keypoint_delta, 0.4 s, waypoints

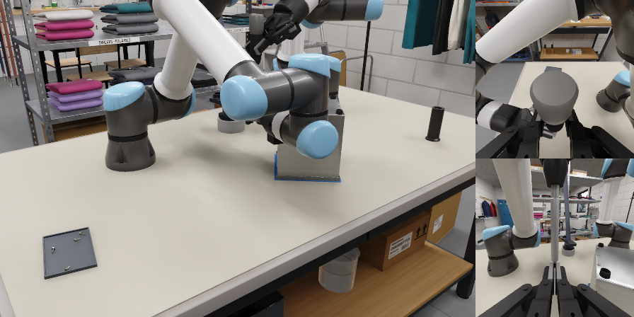R 51 306 1019, -37 6 93, 93 0 37, 2. L 47 150 1044, -66 57 -49, -59 0 81, 29. Camera 521, 0 39 92, 100 0 0

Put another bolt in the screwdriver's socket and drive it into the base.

R500500499504498501496498498 L499506501506500492494500507
